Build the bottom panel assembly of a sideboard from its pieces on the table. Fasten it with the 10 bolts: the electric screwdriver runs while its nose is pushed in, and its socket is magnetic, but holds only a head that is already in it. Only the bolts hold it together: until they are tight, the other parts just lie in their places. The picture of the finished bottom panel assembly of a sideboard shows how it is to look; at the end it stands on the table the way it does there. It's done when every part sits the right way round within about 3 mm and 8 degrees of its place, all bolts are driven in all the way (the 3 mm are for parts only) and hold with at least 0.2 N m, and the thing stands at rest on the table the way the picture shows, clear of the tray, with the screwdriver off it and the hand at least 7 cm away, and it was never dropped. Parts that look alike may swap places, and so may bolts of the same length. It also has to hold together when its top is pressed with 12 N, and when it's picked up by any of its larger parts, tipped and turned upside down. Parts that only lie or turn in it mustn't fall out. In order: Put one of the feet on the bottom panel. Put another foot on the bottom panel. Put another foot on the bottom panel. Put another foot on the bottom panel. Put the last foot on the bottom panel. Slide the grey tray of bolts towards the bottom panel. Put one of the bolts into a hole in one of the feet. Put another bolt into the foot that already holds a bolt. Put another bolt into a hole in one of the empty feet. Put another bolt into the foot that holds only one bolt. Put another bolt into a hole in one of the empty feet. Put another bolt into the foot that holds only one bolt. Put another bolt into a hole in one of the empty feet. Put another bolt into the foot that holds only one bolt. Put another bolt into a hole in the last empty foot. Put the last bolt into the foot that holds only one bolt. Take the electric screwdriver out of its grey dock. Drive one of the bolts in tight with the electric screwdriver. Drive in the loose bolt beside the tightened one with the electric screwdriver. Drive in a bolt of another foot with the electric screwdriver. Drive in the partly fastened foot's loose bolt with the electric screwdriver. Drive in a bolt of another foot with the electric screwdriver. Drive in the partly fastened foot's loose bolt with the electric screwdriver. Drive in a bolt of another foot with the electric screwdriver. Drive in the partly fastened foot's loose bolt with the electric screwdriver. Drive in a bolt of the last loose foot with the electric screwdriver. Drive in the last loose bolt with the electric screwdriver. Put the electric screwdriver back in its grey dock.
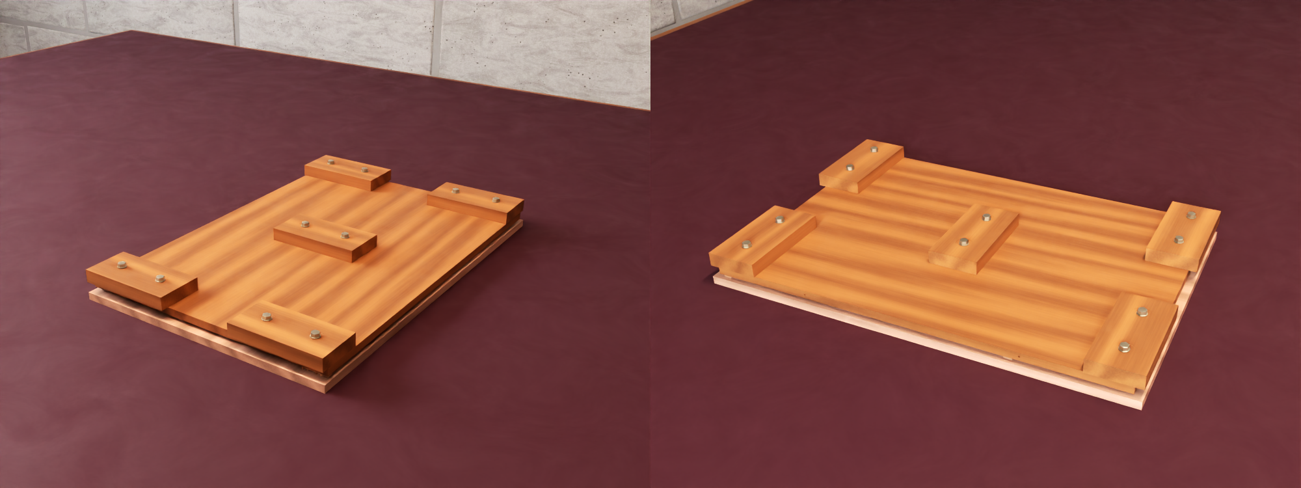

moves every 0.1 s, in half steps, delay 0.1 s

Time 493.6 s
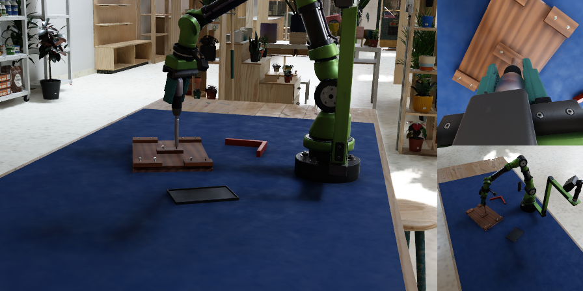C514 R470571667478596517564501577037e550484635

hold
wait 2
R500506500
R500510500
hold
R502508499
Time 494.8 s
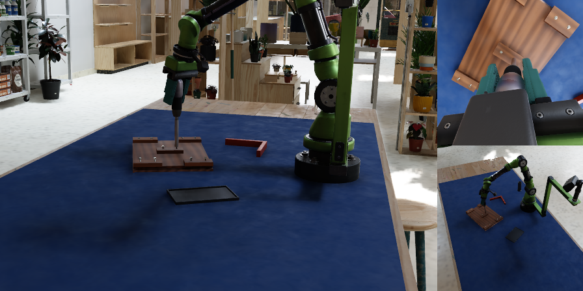C514 R470572667478596517564501577037e550484635

hold
R502512499
hold
hold
hold
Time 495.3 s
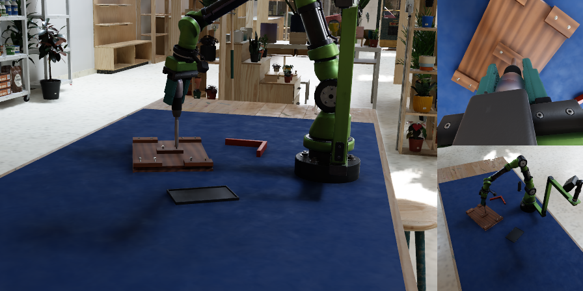C514 R470572667478596517564501577037e550484635

hold
hold
hold
R500512500
hold
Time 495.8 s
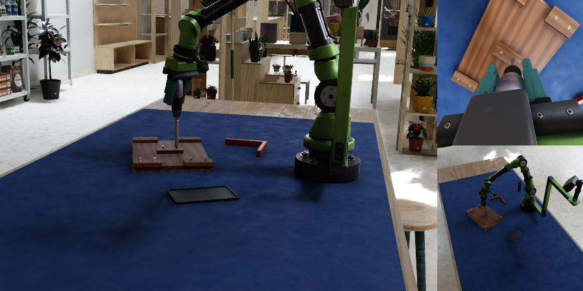C514 R470572667478596517564501577037e550484635

hold
hold
hold
hold
hold
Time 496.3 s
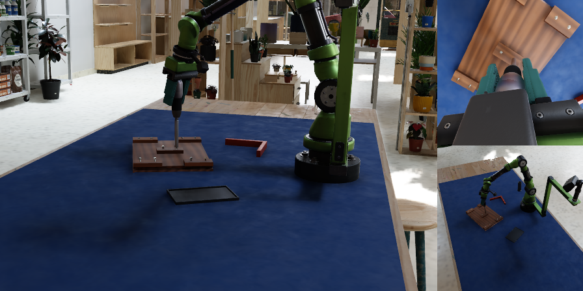C514 R470572667478596517564501577037e549484635

R502512499
hold
hold
hold
hold
